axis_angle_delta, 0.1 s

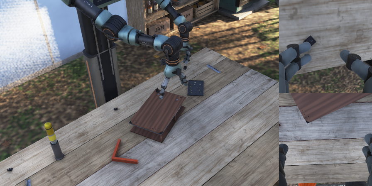R 619 -45 1068, 0 0 -100, 0 100 0, 126, tips 0 -75 146, 12 74 147, -12 74 147. L 225 404 820, 4 -20 -98, -14 -97 19, 49, tips 0 34 145, 12 -33 146, -12 -32 147. Base. Camera 1482 -855 2012, -63 45 -63, 63 77 -8

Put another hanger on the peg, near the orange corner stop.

right position: 0.0 0.0 0.0
left position: 0.3 0.6 0.3; rotation: 0.17 0.24 0.96 17.6; gripper: 4.9; thumb: 0.0 0.0 0.0; index: 0.0 0.0 0.0; middle: 0.0 0.0 0.0
base: 0.0 0.0 0.0
